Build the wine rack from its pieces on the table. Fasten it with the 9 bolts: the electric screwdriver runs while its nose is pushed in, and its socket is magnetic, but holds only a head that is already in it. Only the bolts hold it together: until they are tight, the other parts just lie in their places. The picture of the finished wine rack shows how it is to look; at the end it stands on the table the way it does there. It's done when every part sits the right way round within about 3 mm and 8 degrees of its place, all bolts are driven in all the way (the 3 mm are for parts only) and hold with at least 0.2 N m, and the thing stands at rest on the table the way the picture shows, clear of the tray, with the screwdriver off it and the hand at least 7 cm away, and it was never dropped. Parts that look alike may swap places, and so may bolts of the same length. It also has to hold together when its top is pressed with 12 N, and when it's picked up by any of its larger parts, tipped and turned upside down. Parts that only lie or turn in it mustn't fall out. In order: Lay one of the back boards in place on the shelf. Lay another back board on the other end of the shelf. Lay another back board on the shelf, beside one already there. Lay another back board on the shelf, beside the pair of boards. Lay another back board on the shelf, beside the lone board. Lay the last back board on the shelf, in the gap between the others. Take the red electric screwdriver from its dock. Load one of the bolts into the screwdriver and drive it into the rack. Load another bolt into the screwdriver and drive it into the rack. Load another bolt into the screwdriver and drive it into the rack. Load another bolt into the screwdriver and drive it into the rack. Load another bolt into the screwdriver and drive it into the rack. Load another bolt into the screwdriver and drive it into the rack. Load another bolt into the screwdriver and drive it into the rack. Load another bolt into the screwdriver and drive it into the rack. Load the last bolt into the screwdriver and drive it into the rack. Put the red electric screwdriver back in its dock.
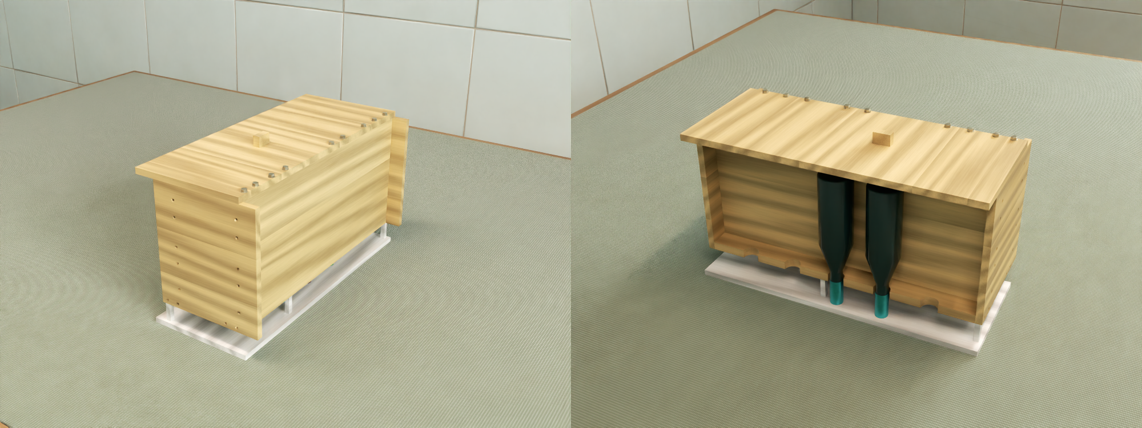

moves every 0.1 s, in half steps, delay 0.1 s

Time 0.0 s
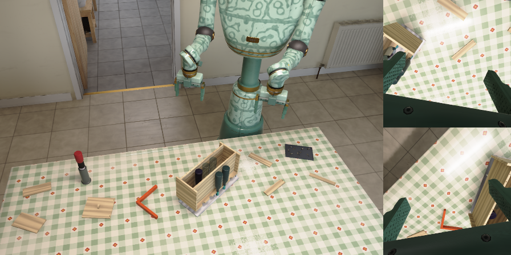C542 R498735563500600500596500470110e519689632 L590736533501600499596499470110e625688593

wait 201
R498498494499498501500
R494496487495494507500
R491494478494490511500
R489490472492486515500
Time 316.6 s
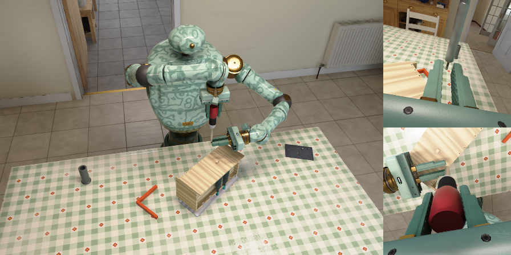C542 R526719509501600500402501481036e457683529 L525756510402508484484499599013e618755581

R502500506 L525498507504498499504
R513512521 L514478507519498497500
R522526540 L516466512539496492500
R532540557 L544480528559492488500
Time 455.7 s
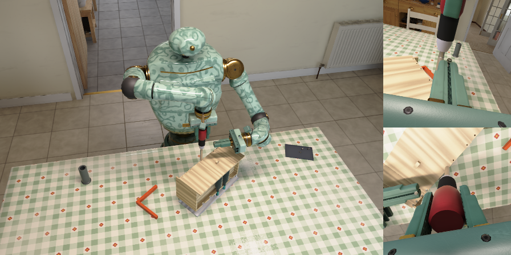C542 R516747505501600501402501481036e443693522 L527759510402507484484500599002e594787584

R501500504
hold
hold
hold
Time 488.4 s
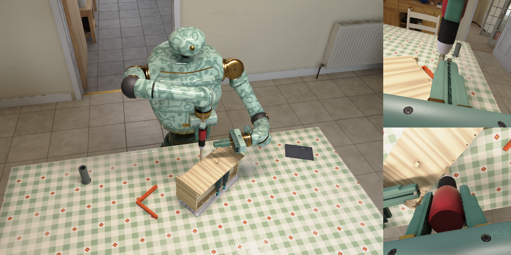C542 R516748506501600499402500481036e442692522 L527759511402507484484500599002e594787584

hold
hold
hold
hold
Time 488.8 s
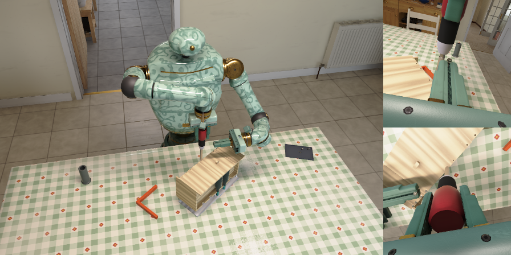C542 R516748506501600499402501481036e442692522 L527759511402507484484500599002e594787584

hold
hold
hold
hold
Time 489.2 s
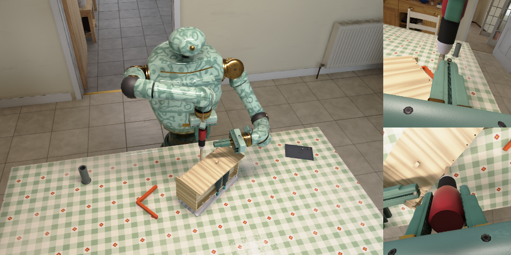C542 R516748506501600499402501481036e442692522 L527759511402507484484500599002e594787584

hold
hold
hold
hold
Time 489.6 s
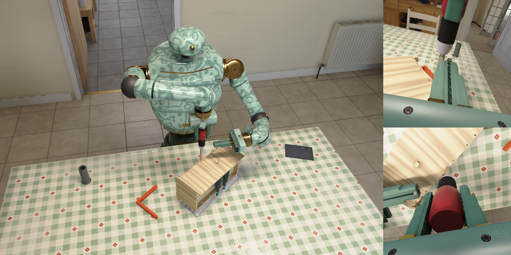C542 R516748506501600499402501481036e442692522 L527759511402507484484500599002e594787584

R500510500
hold
R501510499
R501510499
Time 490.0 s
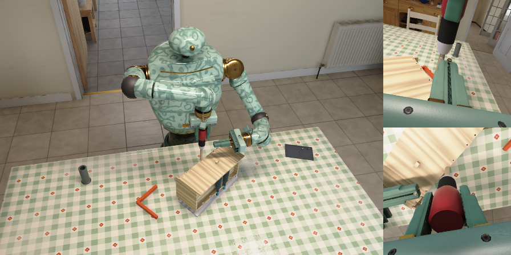C542 R516748506500600499402500481036e443692522 L526759511402507484484500599002e594787584

R503510497
R503510497
R503510497
R503510497
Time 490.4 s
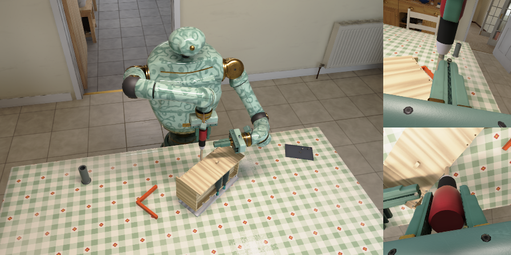C542 R516748506500600500402500481036e444692522 L526759511402507484484500599002e594787584

R504510496
hold
R503508495
hold
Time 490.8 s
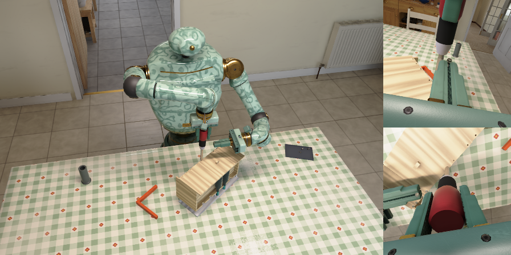C542 R516748505499600500402499481036e445692522 L526759511402507484484500599002e594787584

R503508497
R503510497
hold
hold
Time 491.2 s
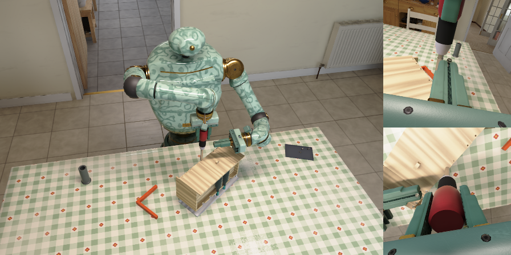C542 R517748505499600500402499481036e445692522 L526759511402507484484500599002e594787584

hold
L501500499
hold
hold
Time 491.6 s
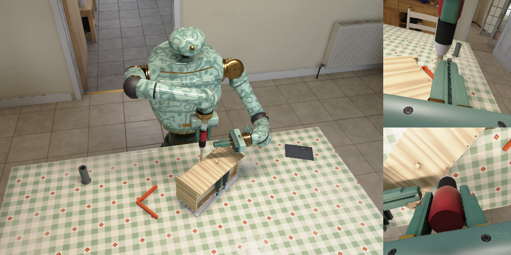C542 R516748505499600500402499481036e445692522 L527759510402507484484500599002e594787584

hold
hold
R504506499
hold
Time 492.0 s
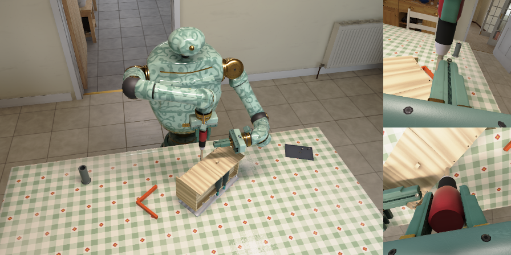C542 R516748505500600500402500481036e444692522 L526759510402507484484500599002e594787584

hold
R501510499
hold
hold
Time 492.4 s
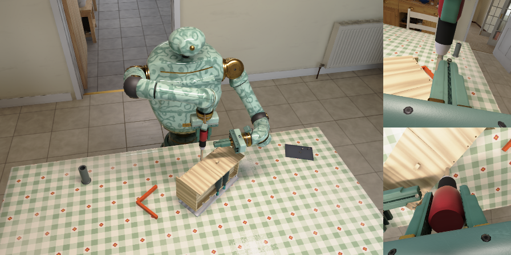C542 R517748505499600500402499481036e445692522 L527759510402507484484500599002e594787584

hold
hold
hold
hold
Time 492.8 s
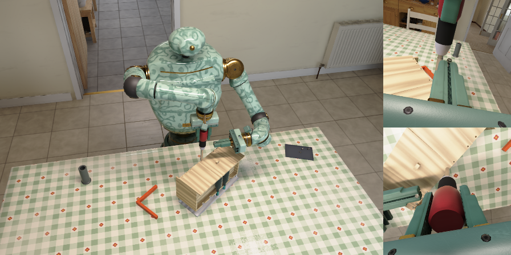C542 R517748505499600500402499481036e445692522 L527759510402507484484500599002e594787584

hold
hold
hold
hold
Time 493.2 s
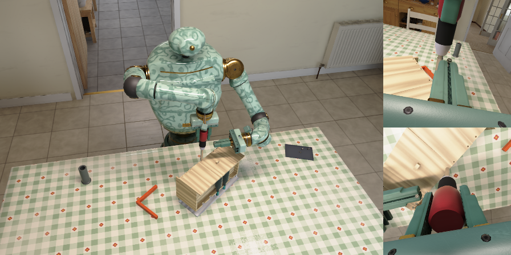C542 R517748505499600500402499481036e445692522 L527759510402507484484500599002e594787584

hold
R501510499
hold
hold
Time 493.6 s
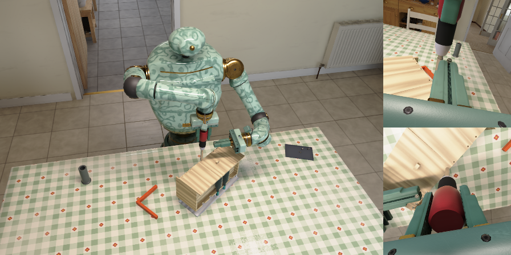C542 R517748505499600500402499481036e445692522 L527759511402507484484500599002e594787584

hold
hold
hold
hold
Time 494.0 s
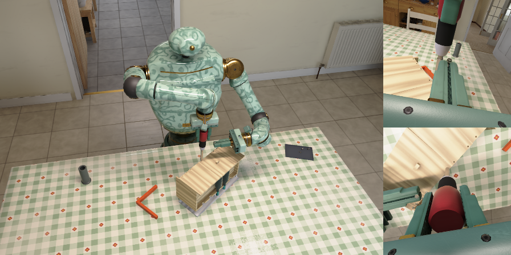C542 R517748505499600500402499481036e445692522 L527759510402507484484500599002e594787584

hold
hold
hold
hold
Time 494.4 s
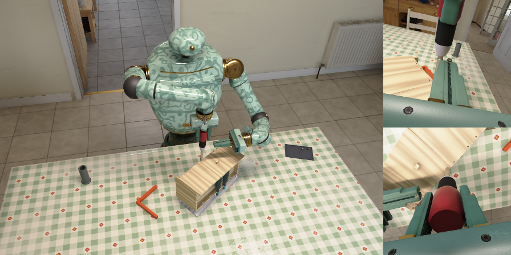C542 R517748505499600500402499481036e445692522 L527759510402507484484500599002e594787584

R503510500
hold
hold
hold
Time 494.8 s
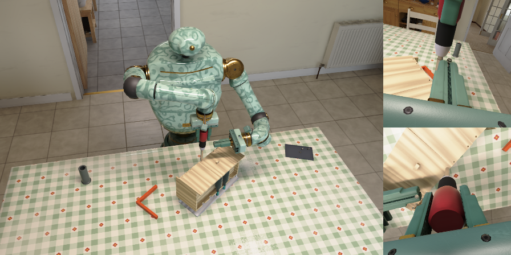C542 R517749505499600499402499481036e445692522 L527759511402507484484500599002e594787584

hold
hold
hold
hold
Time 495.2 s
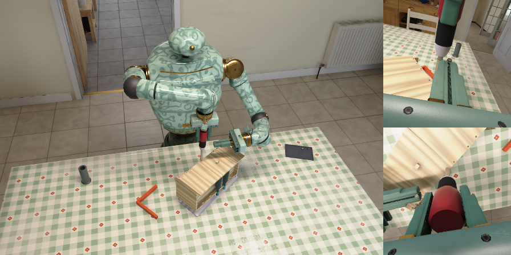C542 R517749505499600499402499481036e445693522 L527759510402507484484500599002e594787584

hold
hold
hold
R501510499
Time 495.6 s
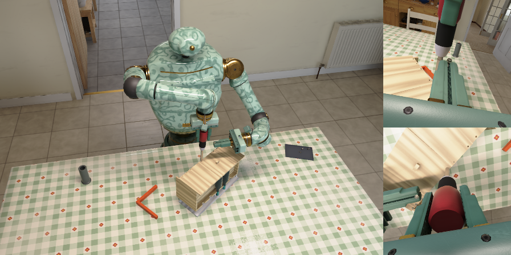C542 R517749505499600499402499481036e445693522 L527759510402507484484500599002e594787584

hold
hold
hold
hold
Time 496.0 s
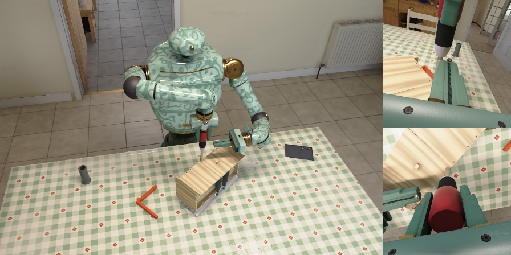C542 R517749505499600500402499481036e445693522 L527759510402507484484500599002e594787584

hold
hold
hold
R501508501
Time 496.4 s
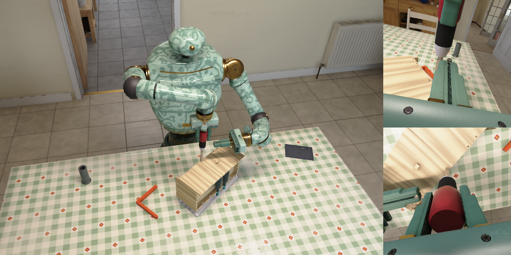C542 R516749505499600500402499481036e445693522 L527759510402507484484500599002e594787584

R500508503
R497508503
R497508503
R498510504
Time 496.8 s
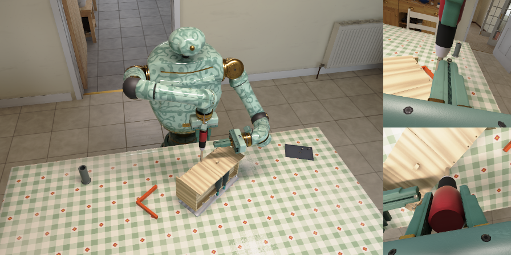C542 R516749505500600499402500481036e443693522 L527759510402507484484500599002e594787584

hold
hold
hold
hold
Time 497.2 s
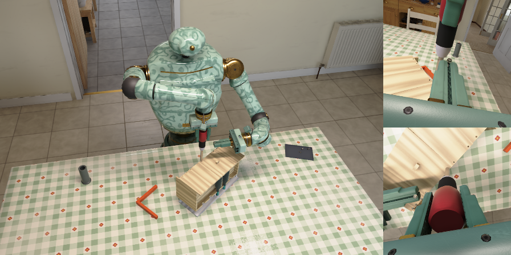C542 R516749506500600498402500481036e443693522 L527759510402507484484500599002e594787584

hold
hold
hold
hold
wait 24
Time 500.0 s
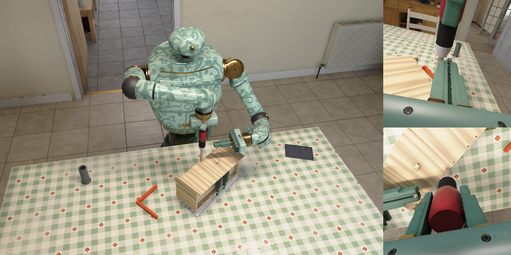C542 R516749506500600498402500481036e443693522 L527759510402507484484500599002e594787584

hold
hold
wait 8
R499508501
R500494503
